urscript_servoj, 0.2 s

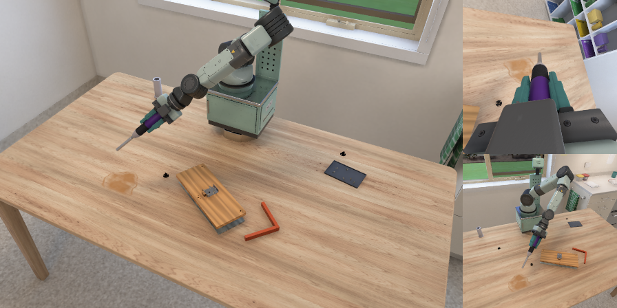R joints -57 49 -71 129 -59 -2 62, 470 -153 291, 48 -62 -62, -11 -74 66, 31. Camera 1369 608 1160, -68 -32 -66, -44 90 1
servoj([-0.9931, 0.8499, -1.2372, 2.2446, -1.0216, -0.0418, 1.0907])
rq_move(172)

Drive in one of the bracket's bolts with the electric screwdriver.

servoj([-0.8945, 0.5986, -0.9549, 2.1952, -0.9987, 0.2347, 1.0185])
rq_move(255)
